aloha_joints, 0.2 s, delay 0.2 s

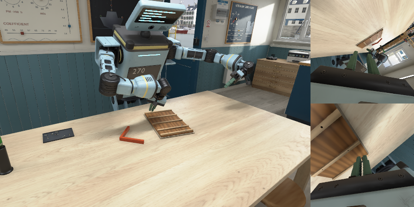R joints 97 25 -94 109 -80 89 118, 304 -70 833, -50 -3 -86, -48 -82 31, 6. L joints 103 69 -86 61 -38 101 24, 466 456 959, -17 -81 -56, 58 -54 60, 28. Torso joints 420. Base. Camera 1239 -709 1321, -76 54 -37, 57 82 3
[1.797, 1.200, -1.501, 1.059, -0.663, 1.770, 0.421, 0.25, 1.689, 0.434, -1.639, 1.902, -1.392, 1.559, 2.059, 0.06, 0.420, 0.000, 0.000, 0.000]

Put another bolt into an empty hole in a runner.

[1.797, 1.201, -1.501, 1.060, -0.663, 1.770, 0.421, 0.25, 1.615, 0.235, -1.575, 1.751, -1.390, 1.479, 1.851, 0.00, 0.420, 0.000, 0.000, 0.000]
